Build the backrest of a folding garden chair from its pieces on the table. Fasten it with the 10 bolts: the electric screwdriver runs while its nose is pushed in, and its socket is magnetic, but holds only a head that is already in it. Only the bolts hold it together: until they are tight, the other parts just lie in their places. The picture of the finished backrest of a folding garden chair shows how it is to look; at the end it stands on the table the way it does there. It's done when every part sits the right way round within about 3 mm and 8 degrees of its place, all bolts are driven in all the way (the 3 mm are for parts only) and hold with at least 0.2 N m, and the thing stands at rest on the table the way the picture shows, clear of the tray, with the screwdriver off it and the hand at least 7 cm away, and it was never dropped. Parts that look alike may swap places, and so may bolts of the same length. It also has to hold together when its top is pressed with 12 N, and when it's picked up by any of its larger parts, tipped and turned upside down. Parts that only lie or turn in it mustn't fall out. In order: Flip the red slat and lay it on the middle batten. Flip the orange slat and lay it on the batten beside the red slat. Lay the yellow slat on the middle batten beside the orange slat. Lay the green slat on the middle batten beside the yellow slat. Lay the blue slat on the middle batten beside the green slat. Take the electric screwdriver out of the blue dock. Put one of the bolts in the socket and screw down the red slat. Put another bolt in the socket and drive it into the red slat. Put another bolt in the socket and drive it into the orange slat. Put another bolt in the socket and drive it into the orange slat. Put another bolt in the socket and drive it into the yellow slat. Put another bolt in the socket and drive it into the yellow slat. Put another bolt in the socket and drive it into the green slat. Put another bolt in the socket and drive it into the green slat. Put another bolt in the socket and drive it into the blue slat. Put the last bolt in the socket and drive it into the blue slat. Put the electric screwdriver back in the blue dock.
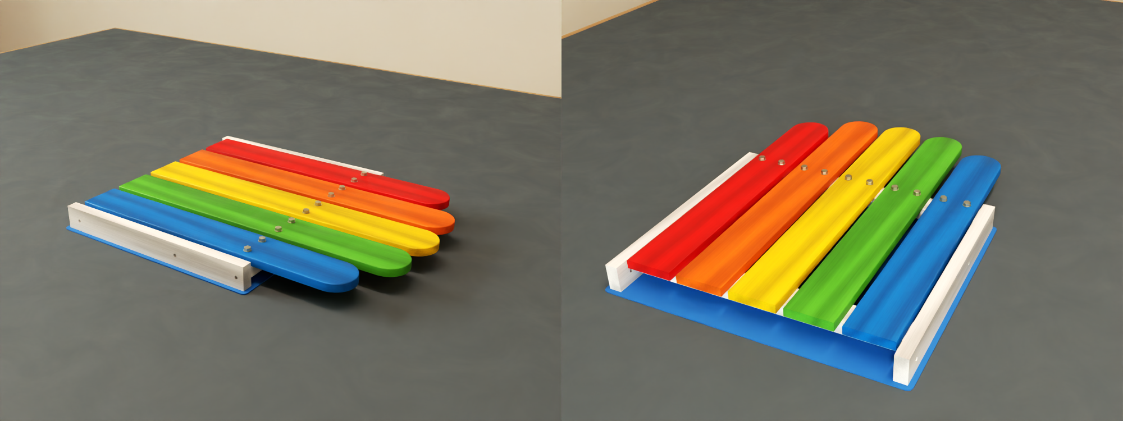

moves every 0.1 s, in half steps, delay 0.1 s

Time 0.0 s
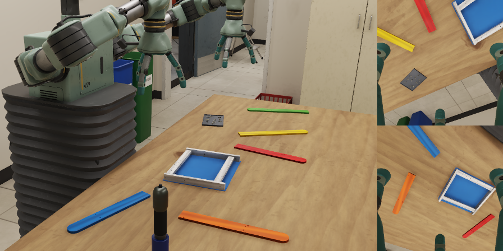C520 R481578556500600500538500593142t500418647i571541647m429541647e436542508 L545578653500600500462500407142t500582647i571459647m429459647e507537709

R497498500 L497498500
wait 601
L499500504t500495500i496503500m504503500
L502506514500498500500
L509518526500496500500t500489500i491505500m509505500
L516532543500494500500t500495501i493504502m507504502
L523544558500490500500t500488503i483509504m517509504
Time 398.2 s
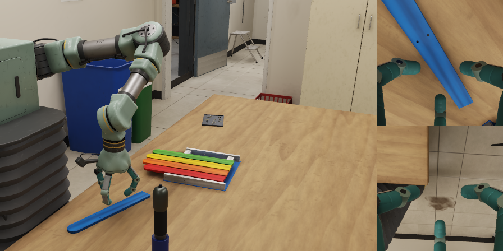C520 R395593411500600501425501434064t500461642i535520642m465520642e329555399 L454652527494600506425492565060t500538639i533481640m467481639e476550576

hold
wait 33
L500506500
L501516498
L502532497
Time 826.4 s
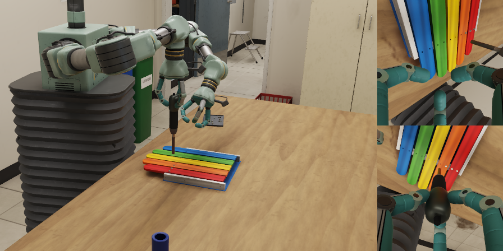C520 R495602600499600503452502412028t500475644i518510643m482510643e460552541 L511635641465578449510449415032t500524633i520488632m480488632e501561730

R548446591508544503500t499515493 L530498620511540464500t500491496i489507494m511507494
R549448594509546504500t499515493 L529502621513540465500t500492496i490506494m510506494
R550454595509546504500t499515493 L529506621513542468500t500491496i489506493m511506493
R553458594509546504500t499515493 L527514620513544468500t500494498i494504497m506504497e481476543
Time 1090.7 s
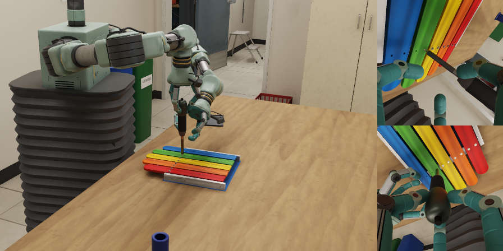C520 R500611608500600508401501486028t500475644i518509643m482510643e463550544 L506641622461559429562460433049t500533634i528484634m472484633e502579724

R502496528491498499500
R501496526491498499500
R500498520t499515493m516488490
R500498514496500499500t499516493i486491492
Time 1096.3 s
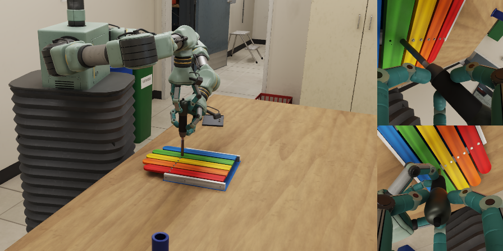C520 R500614614501600500401501486028t500475644i518509643m482510643e470553551 L501634614462559429562460433030t500524632i519489631m480488632e503573718

Rt499515494 L497496498
Rt499515494
R496508499t499515493
Rt499515493 L496496499i492505496
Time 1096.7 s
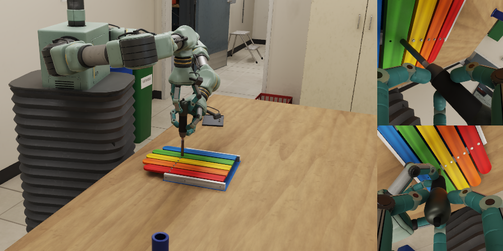C520 R500614614501600500401501486028t500475644i518509643m482510643e470553551 L501634614462559429562460433030t500524632i519489631m480488632e503574718

Rt499515493 L497498498
R497508500t499515494
Rt499516494i483494493m511485492 L496498499i495504498m509509493
Ri482494492 Li496503499
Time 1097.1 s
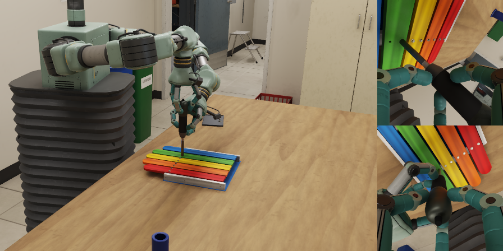C520 R500614613501600499401501486028t500475644i521508643m485512642e470553551 L501634614462559429562460433029t500524632i517490630m480488632e503574718

Lm508509493
Ri483494492m511485492 L496498499m507509494
R497508500 Lt500494496i496502500
hold
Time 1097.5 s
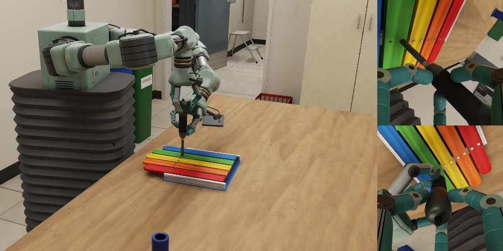C520 R500614613501600499401501486028t500475644i520509643m485512642e470553551 L501634614461559429562460433029t500524632i518491630m480488632e503574718

Rm511484492 Li497501500m506509494
Rt500516493
Ri483494493m510484492 L497498498t500493495
R496508499
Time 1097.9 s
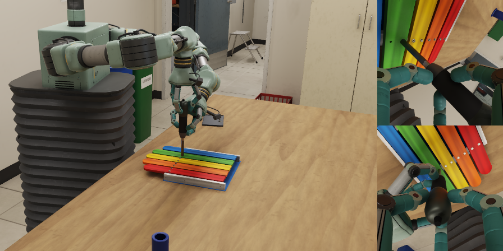C520 R501614614501600500401501486028t500475644i520509643m484511642e470553551 L501634614461559429562460432029t500524632i518491630m481488632e503574718

Ri483495493 Li497500501
Lm506510494
hold
Rm510484492 Lt500492495
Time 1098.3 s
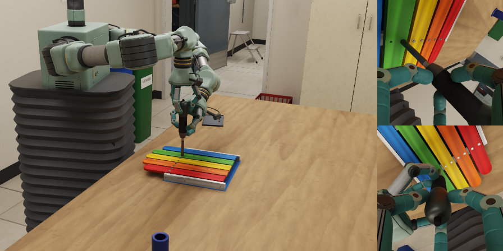C520 R500614613501600500401501486028t500475644i519509643m484511642e470553550 L501635614461559429562460432029t500524632i518491630m481488632e503574718

hold
hold
Rm510483492 Li498499502
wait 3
L497498498
R496506499 L496498499499498502500t500496497i499500501m503505497
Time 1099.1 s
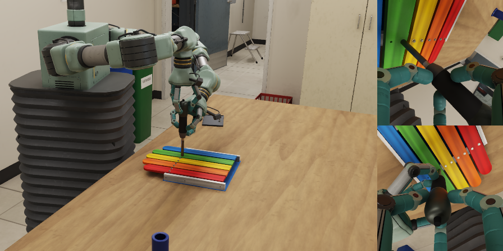C520 R500614613501600500401501486028t500475644i519509643m483511643e470553550 L501635614461559429562460432029t500524632i518491630m481488632e503574718

Ri483495493m510483492 L497498500t500501500i499500500m501500500
R496504499 L497500500t500502500i501499500m499499500
L497502500t500503500i502498500m497499500
R497502500i486493493m513485491 L497510500t500501500i501499500m498500500e500508493
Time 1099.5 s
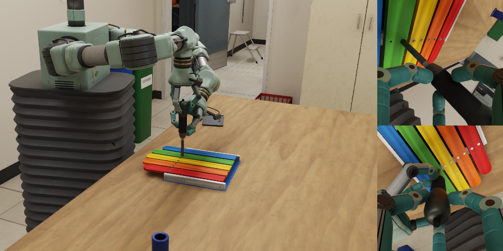C520 R500614613501600500401501486028t500475644i515511643m479508643e469553550 L501635614461559429562460433031t500526632i519491630m480486631e503574719

Rm515486491 L498522499t500502500i502498500m497500500
R497500500i489491493 L497530498t500507501i508495503m492497503
Rm517488491 L495534497t500509506i515490513m484492513
L495532497t500521514i517489514m483491513
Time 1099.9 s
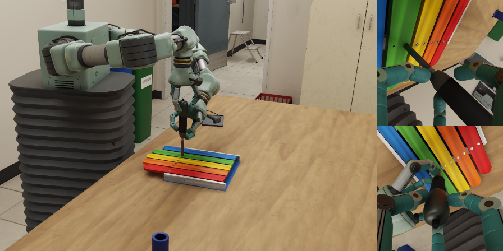C520 R500614613501600500401501486028t500475644i514511642m478508643e469553550 L501639614461559429562460433042t500531633i523488632m475485633e503576717

R496500502i490491494 L495528497t500522512i520487511m481489510
Ri490490494 L497522498t500521507i519488506m483490504
R497498500m518489491 L497516498
R497498500 L497508500
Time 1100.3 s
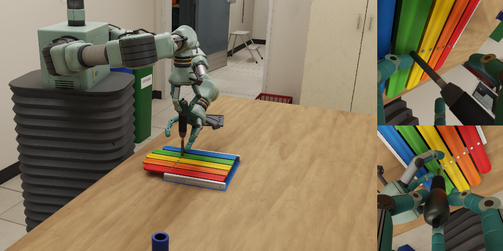C520 R500614614501600500401501486028t500475644i515511643m479508643e470553551 L501644613461559429562460433098t500557647i549472647m450471647e503581716

R497494500 L499502502t500503499m498499500
R494490501t499516493i489490493 Li502499500
R496482499t499516493 Lt500501500
R494474498t499516493m517489490 L499494502t500493500i497502499m504503500
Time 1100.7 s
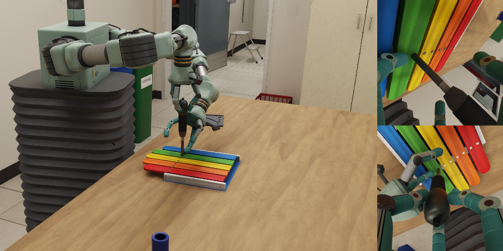C520 R500613613500600499401500486028t500474644i516510643m480509644e469552551 L501645613461559429562460433102t500560646i549471647m448470647e503581716

R491466499t499516493 L500490507t500494500
R490468497t499516493 L504484515t500488500i490506500m511506500
R490472497m517489490 L509484526i489506499m511506500
R491478499t499516492 L514484535t500493500i489507496m511506498
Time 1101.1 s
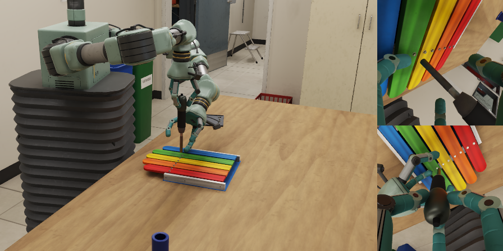C520 R499608612500600500401500486028t500474644i516510643m480509644e468549550 L502643615461559429562460433081t500549646i541476646m457475647e503580718

Rt499516492 L518488540t500493497i490506491m510506492
Ri489490492 L518488537t500490492i495503494m511506488
Rt499516493 L514490529t500489489i496502494m504502494
Rt499516493 L506492519t500494494i496502495m503502495
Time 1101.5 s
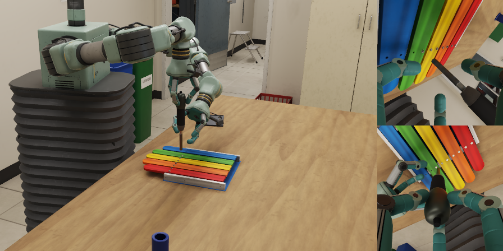C520 R498607612500600500401500486028t500475644i517510643m481510643e467548550 L505641621461559429562460433057t500537639i532481638m470483637e502579723

Rt499516493i488490493 Lt500497496i497502495m501501497
Rt499516493 L499496504m502501497
Rt499516493 Lt500499498
Rt499516493 Lt500499500i498501499m502501499
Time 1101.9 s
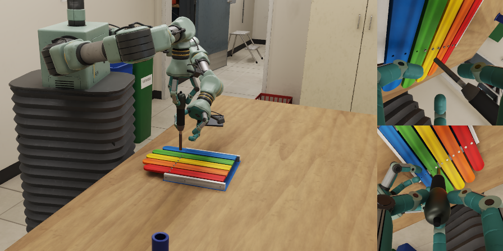C520 R498607612500600500401500486028t500475644i518509643m481510643e467548550 L506641622461559429562460433051t500534635i529483634m471484634e502579724

Rt499516493 Lt500498502i495503498m505503498
Rt499516493 Lt500495500i492505497m508505497
Rt499516493 Lt500499498i502499501m498499501
Rt499516493
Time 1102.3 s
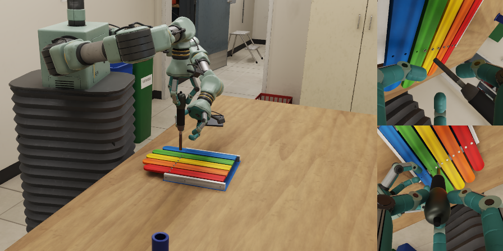C520 R498607612500600500401500486028t500475644i518509643m481510643e467548550 L506641622461559429562460433040t500531635i523487632m477487632e502579724

Rt499516493 Li505497502m495497502
Rt499516493
Rt499516493 Lt500501500
Rt499516493
Rt499516493
Rt499516493
Rt499516493
Rt499516493
Rt499516493m517489490
Rt499516493
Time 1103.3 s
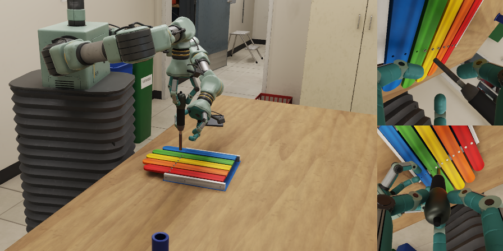C520 R498607612500600499401500486028t500475644i518509643m481510643e467548550 L506641622461559429562460433049t500533634i528484634m472484634e502579724

Rt499516493
Rt499516493
Rt499516493
Rt499516493
Rt499516493
Rt499516493
Rt499516493i487491492m516488490
Rt499516493
Rt499516493
Rt499516493
Rt499516493
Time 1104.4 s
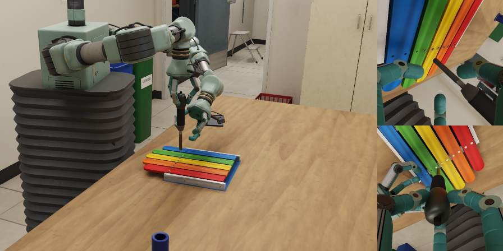C520 R498607612500600500401500486028t500475644i518509643m482510643e467548550 L506641622461559429562460433049t500533634i528484634m472484634e502579724

Rt499516493
Rt499516493
Rt499516493
Rt499516493
Rt499516493
Rt499516493i487492492
Rt499516493
Rt499516493
Rt499516493
Rt499516493
Rt499516493
Rt499516493
Rt499516493
Rt499516493
Rt499516493
Rt499516493i487492493
Rt499516493
Rt499516493
Rt499516493
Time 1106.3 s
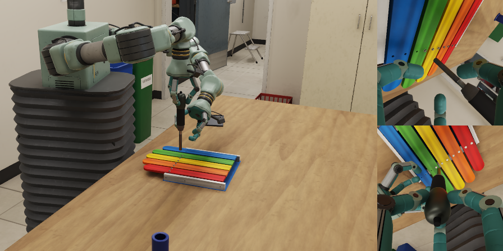C520 R498607612500600500401500486028t500475644i518509643m482510643e467548550 L506641622461559429562460433049t500533634i528484634m472484634e502579724

Rt499516493
Rt499516493
Rt499516493
Rt499516493
Rt499516493
Rt499516493
Rt499516493
Rt499516493
Rt499516493
Rt499516493
Rt499516493
Rt499516493
Rt499516493
Rt499516493
Rt499516493
Rt499516493
Rt499516493m516487490
Rt499516493
Rt499516493
Rt499516493
Rt499516493
Rt499516493
Rt499516493
Rt499516493
Rt499516493
Rt499516493
Rt499516493m517488490
Rt499516493
Rt499516493
Rt499516493
Rt499516493
Rt499516493
Rt499516493
Rt499516493
Rt499516493
Rt499516493
Rt499516493
Rt499516493
Rt499516493
Rt499516493
Rt499516493
Rt499516493
Rt499516493
Rt499516493
Rt499516493
Rt499516493i488491493
Rt499516493
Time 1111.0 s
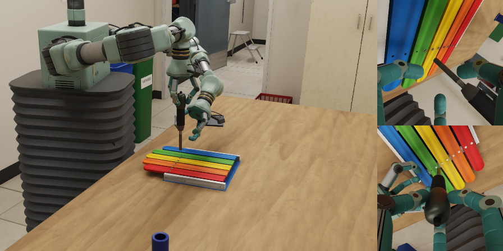C520 R498607612500600500401500486028t500475644i518509643m482510643e467548550 L506641622461559429562460433049t500533634i528484634m472484634e502579724

Rt499516493
Rt499516493
Rt499516493
Rt499516493
Rt499516493i487492493
Rt499516493
Rt499516493
Rt499516493m517488489
Rt499516493
Rt499516493
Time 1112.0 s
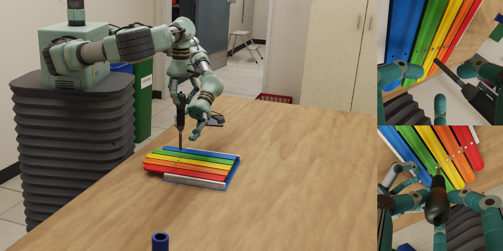C520 R498607612500600500401500486028t500475644i518509643m482510643e467548550 L506641622461559429562460433049t500533634i528484634m472484634e502579724

Rt499516493
Rt499516493
Rt499516493
Rt499516493
Rt499516493
Rt499516493
Rt499516493
Rt499516493
Rt499516493
Rt499516493
Rt499516493
Rt499516493
Rt499516493
Rt499516493
Rt499516493
R494496501t499516493 L497496505
R488496504t499516493 L496492512498500499500
R482498504503502500500t499516493 L501488526498502496500t500499500i499500500m501500500
Rt499516493 L510484544497506490500t500496498i495503498m504502498
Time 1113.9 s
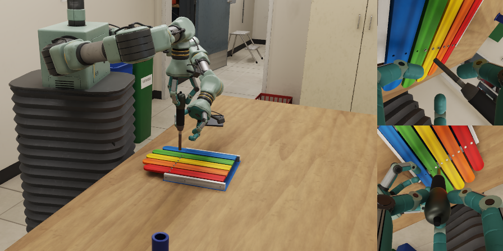C520 R497607612500600500401500486028t500475644i518509643m482510643e467549549 L506641623462558429562459433049t500533634i528484634m472484634e502578726

Rt499516493 L521482564498512482500t500493497i491505496m509505496
Rt499516493 L530482585500518468500t500489495i486508492m514508492
R499492504t499516493 L536482602503526458500t500490496i488507493m512507493
R505486513t499516493 L537482610503536448500t500500502i503499503m498499503e485450558
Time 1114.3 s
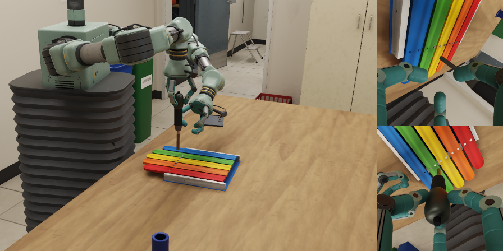C520 R496607613500600501401500487028t500475644i518509643m482510643e467549549 L510638635464563431551451429027t500524630i518490628m482490628e501573736

R513478524503500500500t499516493 L536484614503542443500t500502503i505497505m495497505
R525466537504502501500t499516493 L537488617505546442500t500501502i502499504m498499504
R536458550507502500500t499516493 L536496622508548444500t500495498i495503498m505503498
R547446565509504501500t499516493 L536500622509550445500t500491496i489506494m511506494
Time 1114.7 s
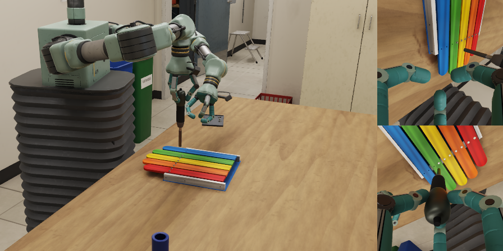C520 R499604617500600502401500488028t500475644i518509643m482510643e470546553 L518637656472575441512442420029t500523632i519489632m481489632e497565747

R555442578512504501500t499516493 L536502622510554448500t500492497i490506495m510506495
R558442583512504501500t499516493 L535506620513556450500t500493498i491505496m509505496
R560446585512504501500t499516493m516487489 L537508617515556452500i495503499m505503499e478476534
R559450586513504502500t499516493 L536512614515556454500t500496499i496502499m504502499
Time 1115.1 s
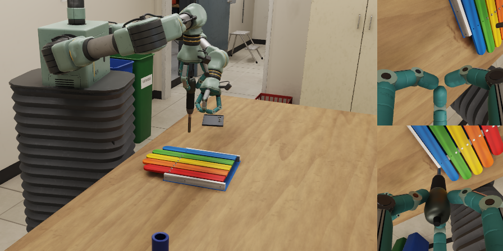C520 R510594631499600509401500490028t500475644i518509643m482510643e477542567 L525638678481587454468450420005t500514628i508496626m492495626e492560756

R561456587513506502500t499516493 L538518613517558458500t500497501i498501501m502501501
R562458588514506500500t499516493 L539518611519558460500
R559468586513504499500t499516493 L537524610521560461500t500500502i501499503m499499502
R553476577512504501500t499516493 L534530610523560465500t500503504i505496506m495497505
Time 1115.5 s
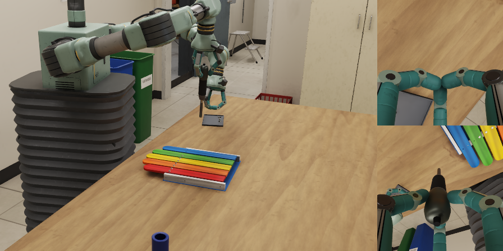C520 R521587647497599517400499493028t500474644i518509643m482510643e482541583 L532642699491594468430471434001t500510629i507497628m493496628e488559762

R542480565510504500500t499516493 L534532610523560467500m495497504
R532484548507504500500t499516493 L534534610525560471500t500503502i504497503
R520488531506502499500t499516493 L532538606526558474500
Rt499516493 L530542595525554479500e496528512
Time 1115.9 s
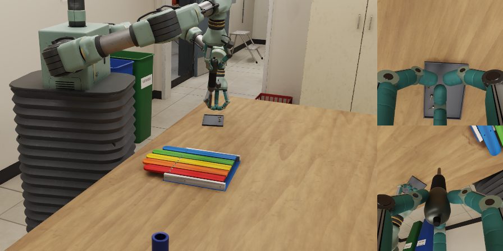C520 R529584659497598522400498495028t500474644i518509643m482510643e484541595 L539648720501599483407494463011t500514632i511493633m488493632e485560767

Rt499516493 L525544579521546481500
Rt499516493 L519540560516534487500e497540510
Rt499516493e503508507 L509534539511522491500
R497496498t499516493 L502524521506512495500e501526498
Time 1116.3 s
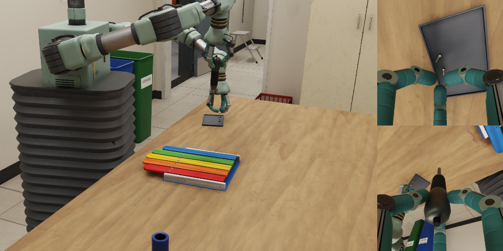C520 R530584660497597523400498495028t500474644i518509643m482510643e485540595 L544656734508600494401507489012t500514632i512493633m488493632e484566769

Rt499516493e500512510 L499518509
Rt499516493 Le506504492
Rt499516493
Rt499516493
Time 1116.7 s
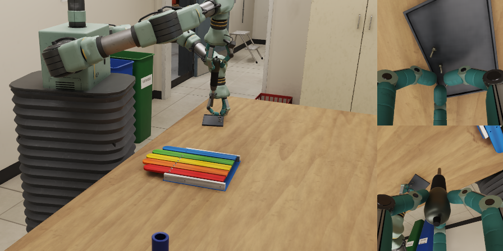C520 R530583660497597523400498495028t500475644i518509643m482510643e485541596 L545659736510599495401509493012t500514632i512493633m488493632e484567769

Rt499516493
Rt499516493
Rt499516493 L497496498
Rt499516493
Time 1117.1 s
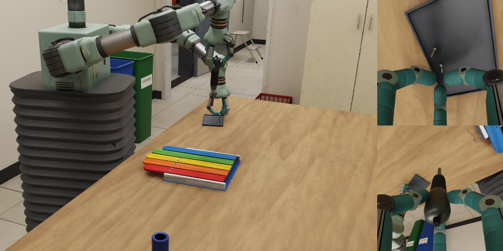C520 R530584660497597523400498495028t500475644i518509643m482510643e485541596 L545660736509599495401509493012t500514632i512493633m488493632e484567769

Rt499516493
Rt499516493
Rt499516493
Rt499516493
Rt499516493
Rt499516493
Rt499516493
Rt499516493
Rt499516493
Rt499516493
Rt499516493
Rt499516493
Rt499516493
Rt499516493
Rt499516493
Rt499516493m517488490
Rt499516493
Rt499516493
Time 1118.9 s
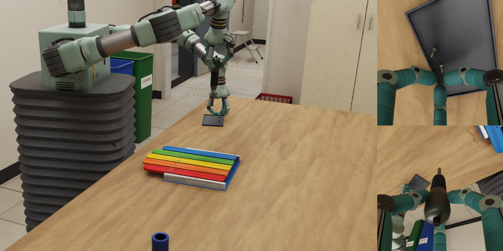C520 R530584660497597523400498495028t500475644i518509643m482510643e485542596 L545660736509599495401509493012t500514632i512493633m488493632e484567769

Rt499516493 L497498498
Rt499516493 L497500498503502500500
Rt499516493 L495504497
Rt499516493 L495510497501504498500
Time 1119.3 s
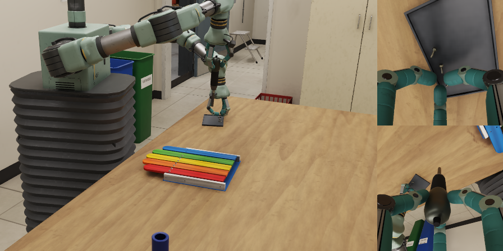C520 R530584660497597523400498495028t500475644i518509643m482510643e485542596 L545660736510599496401509493012t500514632i512493633m488493632e485567769

Rt499516493 L495514497500504500500
Rt499516493 L495516497500504500500
Rt499516493 L494512498
Rt499516493 L496508499
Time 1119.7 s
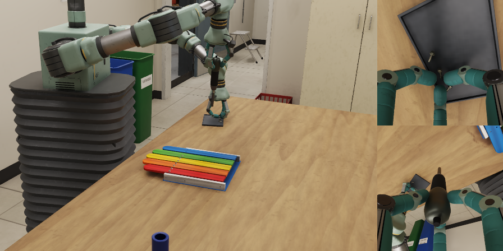C520 R530584660497597523400498495028t500475644i518509643m482510643e485542596 L544663735509599496401509496012t500514632i512493633m488493632e485568769

Rt499516493 L497504498
Rt499516493
Rt499516493
Rt499516493
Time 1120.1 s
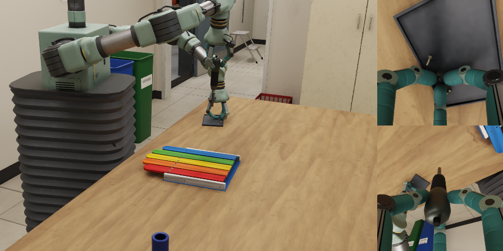C520 R530584660497597523400498495028t500475644i518509643m482510643e485542596 L544664735509599496401509496012t500514632i512493633m488493632e485570768

Rt499516493
Rt499516493
Rt499516493 Lt500496500i496502500m503502500
Rt499516493 Lt500495500i496503500m504502500
Rt499516493 Lt500495500i496503500m504502500
Rt499516493 Lt500495500i496503500m504502500
Rt499516493 Lt500496500i495503500m504502500
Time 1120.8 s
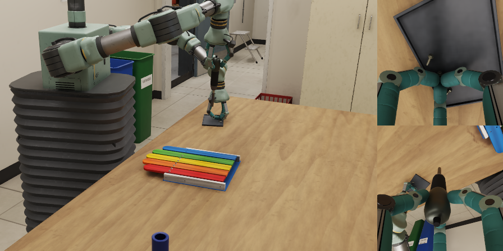C520 R530584660497597523400498495028t500475644i518509643m482510643e485542596 L544664735509599496401509496002t500509633i508496633m492495633e485570768

Rt499516493 Lt500501500i500500499m504502500
Rt499516493 Lt500499498i498501497m502501498
Rt499516493i487493493m517487489 Lt500496497i495503496m504503496
Rt499516493 Lt500495497i493503496m505503495
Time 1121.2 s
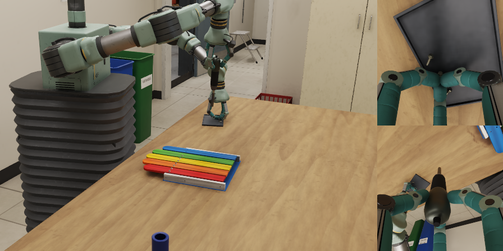C520 R530584660497597523400498495028t500475644i518509643m482510643e485542596 L544664735509599496401509496000t500508632i507496632m493496633e485570768

Rt499516493 L497494500i494503497m505503497
Rt499516493i488492493 L497490500
Rt499516493 L496484499i494503496
Rt499516493m517488489 L497478498
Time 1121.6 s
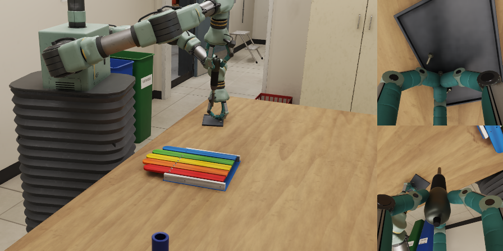C520 R530584660497597523400498495028t500475644i518509643m482510643e485542596 L544663735509599496401509496000t500508633i507496633m493496633e485569769

Rt499516493 L497470498
Rt499516493 L496464499
Rt499516493 L496466499
Rt499516493 L496470499
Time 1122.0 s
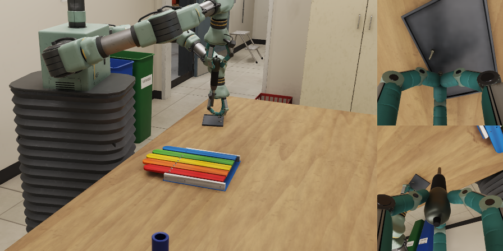C520 R530584660497597523400498495028t500475644i518509643m482510643e485542596 L544658735510599496401509496000t500508633i507496633m493496633e484566770

Rt499516493 L497482498
Rt499516493
Rt499516493
Rt499516493
Rt499516493
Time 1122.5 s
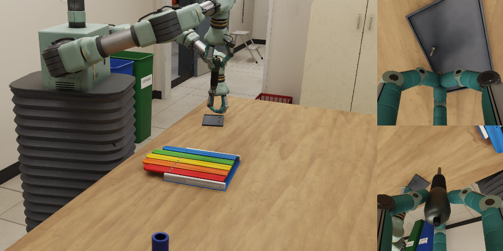C520 R530584660497597523400498495028t500475644i518509643m482510643e485542596 L544657735509599496401509496000t500508633i507496633m493496633e484565770

Rt499516493
Rt499516493
Rt499516493
Rt499516493
Rt499516493
Rt499516493
Rt499516493
Rt499516493
Rt499516493
Rt499516493
Rt499516493
Rt499516493
Rt499516493
Rt499516493 Lt500496498
Rt499516493 L497492498500498500500
Rt499516493 L496486492496494499500
Rt499516493 L493476483490486500500
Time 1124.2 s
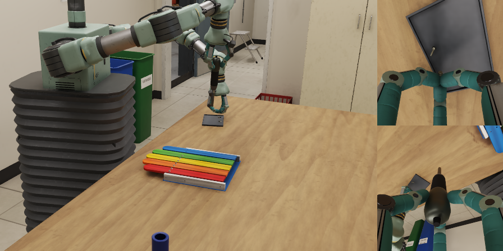C520 R530584660497597523400498495028t500475644i518509643m482510643e485542596 L544656735509599495401509494000t500508633i507496633m493496633e483565770

Rt499516493 L487466466480476500500
Rt499516493 L484456447470464501500
Rt499516493 L477448425459456503500
Rt499516493 L473444407450452504500
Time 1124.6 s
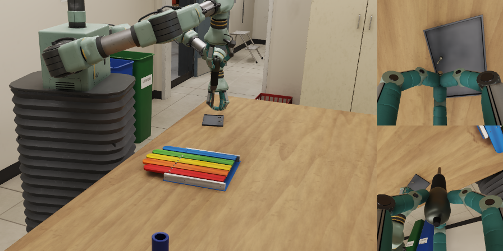C520 R530584660497597523400498495028t500475644i518509643m482510643e485542596 L542649726511598481404506474000t500508633i507496633m493496633e480564774

Rt499516493 L469448395443456504500
Rt499516493 L467454391440464504500
Rt499516493 L468462386438472505500e483538520
Rt499516493 L466468385438478505500
